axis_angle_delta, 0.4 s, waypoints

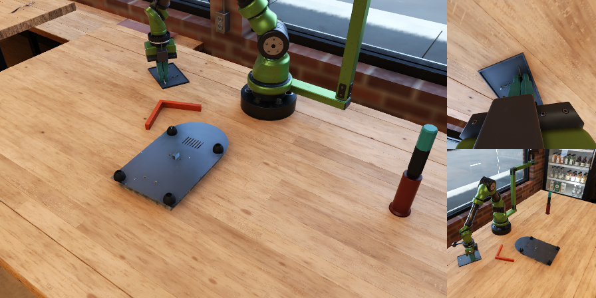R 74 -363 15, 0 0 -100, 78 -63 0, 7. Camera 968 527 720, -63 -45 -63, -58 81 0

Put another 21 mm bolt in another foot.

position: 0.2 0.1 0.8; rotation: -0.82 -0.43 -0.38 0.2; gripper: 0.0
